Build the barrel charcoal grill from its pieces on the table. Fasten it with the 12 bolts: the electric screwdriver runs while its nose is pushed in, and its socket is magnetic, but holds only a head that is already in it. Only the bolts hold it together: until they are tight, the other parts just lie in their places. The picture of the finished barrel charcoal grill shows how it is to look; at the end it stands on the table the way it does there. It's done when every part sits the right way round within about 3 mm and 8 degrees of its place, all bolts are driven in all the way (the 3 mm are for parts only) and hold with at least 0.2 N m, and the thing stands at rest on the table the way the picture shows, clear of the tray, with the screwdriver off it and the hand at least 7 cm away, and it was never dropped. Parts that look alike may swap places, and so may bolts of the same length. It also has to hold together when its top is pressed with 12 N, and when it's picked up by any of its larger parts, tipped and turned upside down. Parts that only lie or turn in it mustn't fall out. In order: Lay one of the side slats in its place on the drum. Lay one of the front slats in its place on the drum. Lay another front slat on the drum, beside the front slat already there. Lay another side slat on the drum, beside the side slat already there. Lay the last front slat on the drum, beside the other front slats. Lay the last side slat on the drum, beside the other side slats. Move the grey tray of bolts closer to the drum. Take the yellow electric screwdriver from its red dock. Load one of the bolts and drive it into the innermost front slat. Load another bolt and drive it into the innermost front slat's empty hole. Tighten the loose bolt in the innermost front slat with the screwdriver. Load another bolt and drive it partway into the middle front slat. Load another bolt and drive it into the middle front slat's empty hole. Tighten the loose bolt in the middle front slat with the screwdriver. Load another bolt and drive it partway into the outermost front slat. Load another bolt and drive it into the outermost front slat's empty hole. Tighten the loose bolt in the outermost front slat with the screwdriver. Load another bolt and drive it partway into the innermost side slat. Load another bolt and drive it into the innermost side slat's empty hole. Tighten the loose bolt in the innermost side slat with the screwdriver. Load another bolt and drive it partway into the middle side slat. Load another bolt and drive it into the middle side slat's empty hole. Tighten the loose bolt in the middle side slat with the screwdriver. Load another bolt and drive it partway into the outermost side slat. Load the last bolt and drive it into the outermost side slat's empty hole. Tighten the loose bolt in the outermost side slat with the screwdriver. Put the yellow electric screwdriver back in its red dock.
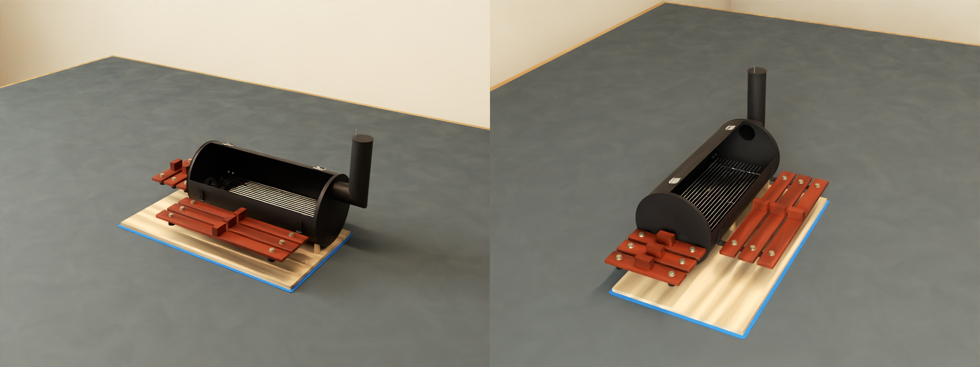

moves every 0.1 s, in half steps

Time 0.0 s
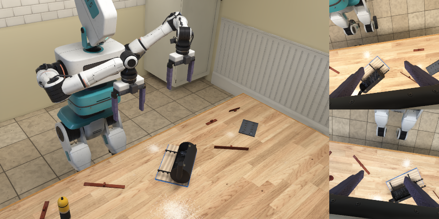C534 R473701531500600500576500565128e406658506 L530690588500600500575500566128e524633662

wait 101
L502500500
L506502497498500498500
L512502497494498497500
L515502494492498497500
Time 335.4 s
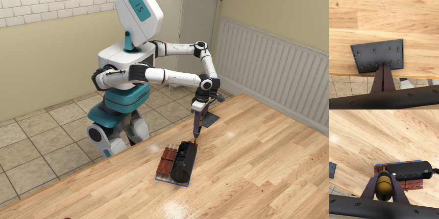C534 R555732551499600499452499413036e482654540 L576775640487598511439501420002e568688703

R500504500
R500500500
R500496500
hold
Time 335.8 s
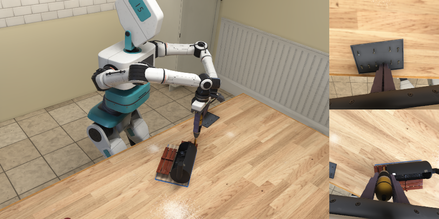C534 R555732551500600499452499413036e482654539 L576775640487598511439501420002e568688703

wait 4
R500502500
R500504500
R500508500
R500510500
R502510500
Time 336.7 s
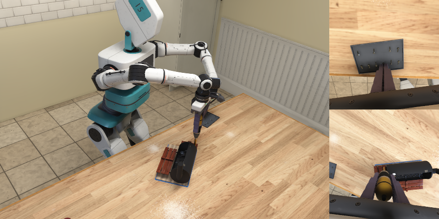C534 R555732551500600499451499413036e482654539 L576775640487598511439501420002e568688703

hold
R500508500
R500508500
R500508500
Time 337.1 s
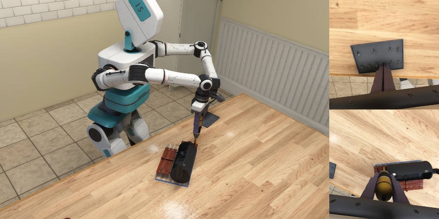C534 R555733551499600499452499413036e482654539 L576775640487599511439501420002e568688703

hold
hold
hold
hold
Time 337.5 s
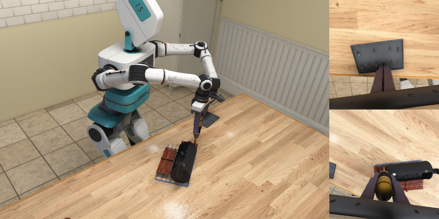C534 R555733551499600499451499413036e482654539 L576775640487598511439501420002e568688703

R500508498
hold
hold
R502508500
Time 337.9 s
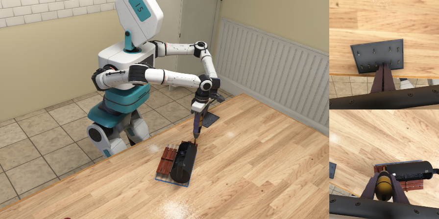C534 R555733551500600500451500413036e482654539 L576775640487598511439501420002e568688703

R500508500
R500508500
hold
hold
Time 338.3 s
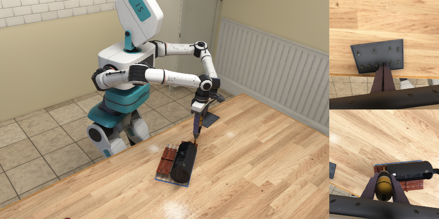C534 R555733551500600499451499413036e482654539 L576775640487599511439501420002e568688703

R500510498
R500510500
hold
hold
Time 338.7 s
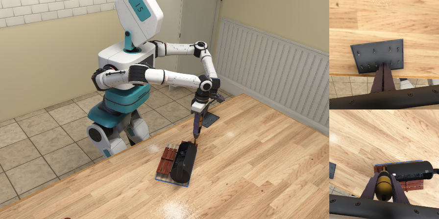C534 R555733551500600500451499413036e482654539 L576775640487599511439501420002e568688703

hold
hold
hold
hold
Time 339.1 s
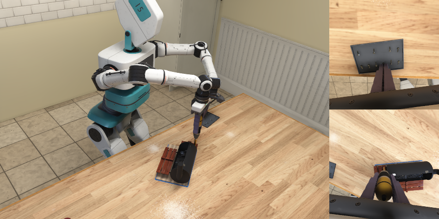C534 R555733551500600500452499412036e482654539 L576775640487599511439501420002e568688703

hold
R500504500
R500498500
R500498500
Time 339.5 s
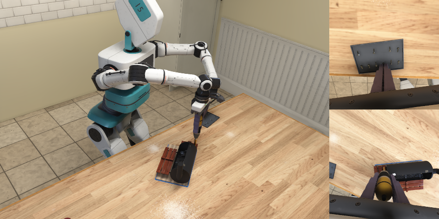C534 R555733551500600499452499413036e482654539 L576775640487598511439501420002e568688703

R500500500
hold
hold
hold
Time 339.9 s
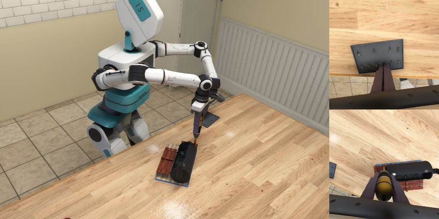C534 R555733551500600499452499413036e482654539 L576775640487598511439501420002e568688703

hold
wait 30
R500498500
R500482500
R498460500
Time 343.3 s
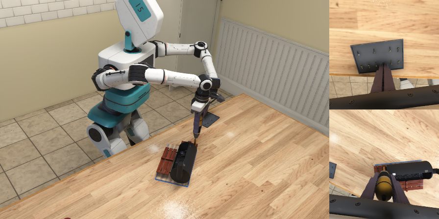C534 R554733551500600500452499413036e482654539 L576775640487598511439501420002e568688703

R498430502
R498414504
R492406503
R480410504e480460515
